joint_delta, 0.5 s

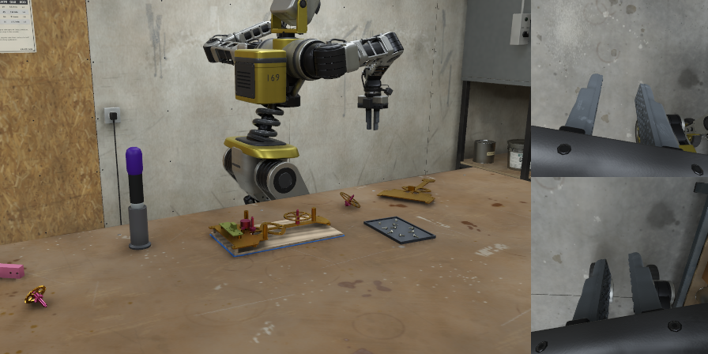R joints 98 -12 -121 59 -66 69 47, 477 81 91, 1 -4 -100, 28 -96 4, 19. L joints 84 101 -60 115 -80 86 5, 360 444 301, 42 -8 -91, -19 -98 0, 33. Torso joints 374. Base. Camera -929 -1577 450, 47 84 -25, 87 -49 -1

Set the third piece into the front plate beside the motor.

R520551494557498488529500 L483433529481483516509500 T495 B500500511
